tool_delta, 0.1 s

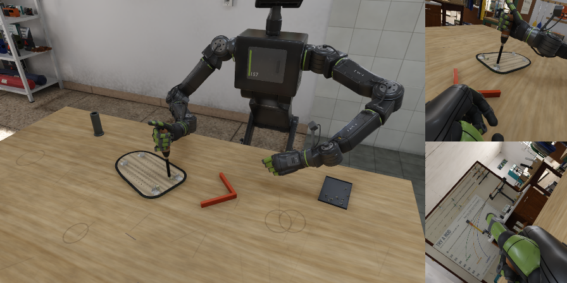R -154 519 814, 22 -12 -97, -97 -9 -21, 0, tips 66 95 80, 21 34 70, 5 30 61, -11 29 64, -29 44 74. L 211 645 878, -34 64 69, 92 7 39, 3, tips 18 -34 106, 18 -60 108, 6 -43 74, -10 -40 66, -21 -39 60. Base. Camera 728, 0 54 84, 100 0 0

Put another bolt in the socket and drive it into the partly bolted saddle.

R500497499500499500500t498501501i500501497m500502497r500503497l500500498 L500500500500500500499t500499500i500500500m500500500r500500500l500500499 B500500500
